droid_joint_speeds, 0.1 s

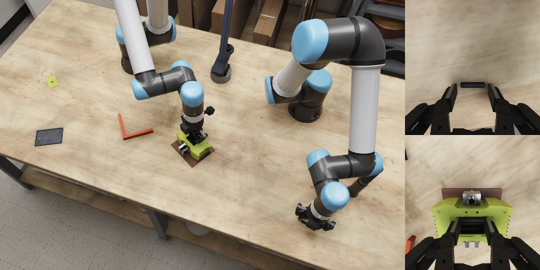R joints 38 18 110 127 90 68, 403 18 90, 0 0 -100, 50 87 0, 42. L joints -26 20 117 137 90 -38, 577 527 36, 0 0 -100, 20 98 0, 53. Camera 1011 281 1221, -47 -18 -86, -34 94 -1

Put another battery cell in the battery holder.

[0.00, 0.00, 0.00, 0.00, 0.00, 0.00, 0.59, 0.00, 0.03, -0.02, 0.02, 0.00, 0.00, 0.38]
